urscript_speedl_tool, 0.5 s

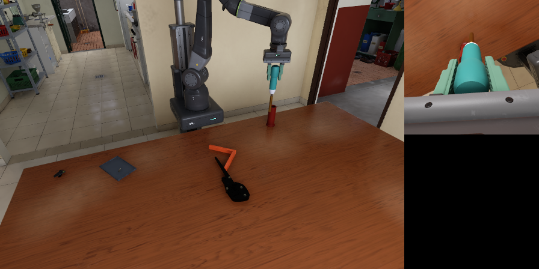R 311 401 1068, 0 100 1, -100 -1 9, 37. Base. Camera 703, -2 55 84, 100 4 0

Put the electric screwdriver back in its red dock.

speedl(in_tool([-0.146, -0.054, -0.002, 0.00, 0.00, 0.02]), a=5)
rq_move(252)
set_base([0.000, 0.000, 0.000])
